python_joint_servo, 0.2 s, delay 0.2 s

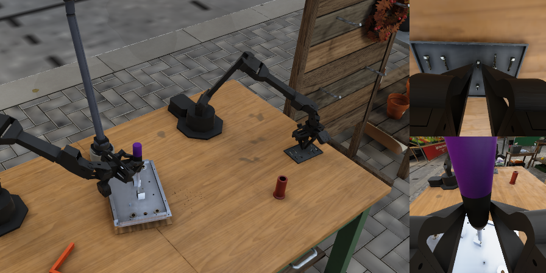R joints 42 6 108 85 48 74, 323 -35 990, -5 94 -33, 100 5 1, 31. L joints -34 31 86 0 63 -41, 454 735 775, 0 1 -100, 13 99 1, 12. Camera 1455 -764 2194, -58 52 -63, 63 77 7
right.servo_j([0.729, 0.107, 1.883, 1.490, 0.830, 1.295])
right.gripper.move(0.031)
left.servo_j([-0.590, 0.543, 1.495, -0.007, 1.097, -0.714])
left.gripper.move(0.012)

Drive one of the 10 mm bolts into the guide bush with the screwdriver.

right.servo_j([0.729, 0.107, 1.883, 1.489, 0.830, 1.297])
right.gripper.move(0.021)
left.servo_j([-0.587, 0.543, 1.496, -0.002, 1.105, -0.715])
left.gripper.move(0.000)
